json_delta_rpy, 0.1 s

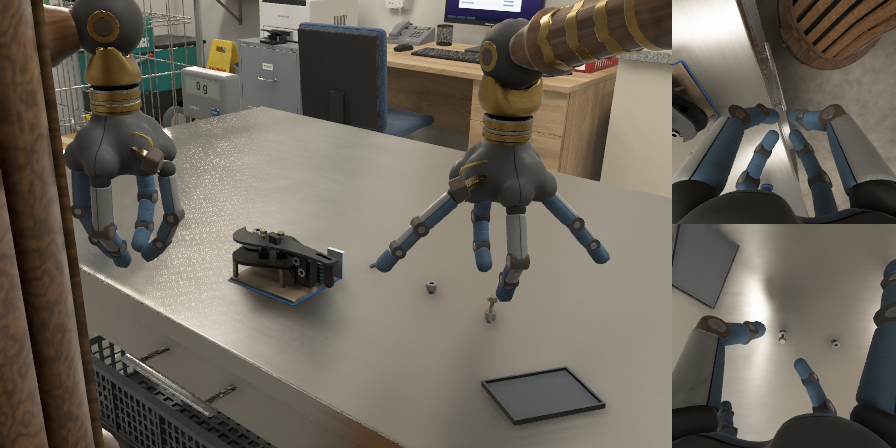R 476 -454 77, 0 0 -100, 97 25 0, 66, tips 0 -49 179, 145 0 158, 0 36 179, -146 0 158. L 404 15 108, 0 0 -100, -100 3 0, 29, tips 0 24 179, 24 0 179, 0 -24 179, -23 1 179. Base. Camera -404 -375 488, 92 14 -37, 15 -99 1

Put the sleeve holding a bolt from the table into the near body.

{"right": {"position": {"x": 0.2, "y": -0.6, "z": -2.9}, "grip": 0.23, "thumb": {"thumb_x": 0.0, "thumb_y": 4.4, "thumb_z": 0.0}}, "left": {"grip": 0.14}}
